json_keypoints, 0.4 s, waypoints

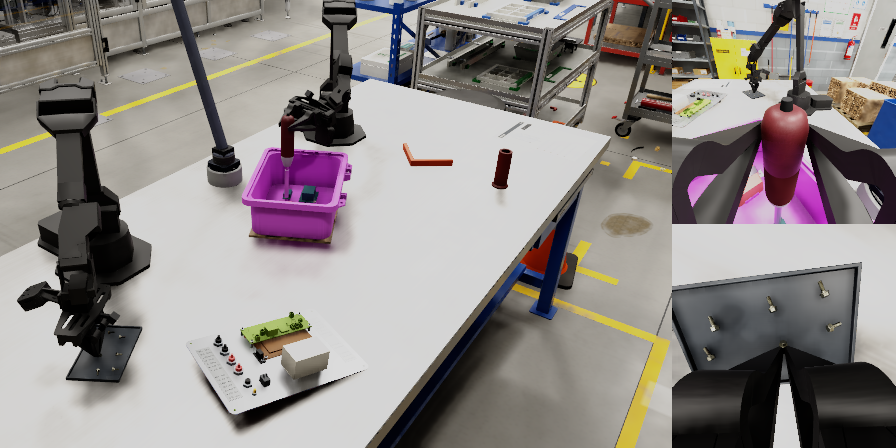R 303 -689 15, 1 -1 -100, 49 -87 1, 2. L 228 0 224, -18 -96 -21, -98 18 0, 35. Camera 1162 -1195 852, -47 72 -52, 83 56 3
{"right": {"points": [302.0, -687.3, 135.0, 297.5, -679.2, 14.9, 308.1, -698.3, 15.2]}, "left": {"points": [249.0, 115.1, 249.4, 200.9, 4.7, 223.7, 255.0, -5.2, 223.9]}}

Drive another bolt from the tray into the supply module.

{"right": {"points": [302.0, -687.4, 135.0, 297.9, -680.0, 14.9, 307.6, -697.5, 15.1]}, "left": {"points": [249.1, 115.0, 249.4, 205.9, 3.7, 223.7, 250.1, -4.4, 223.8]}}
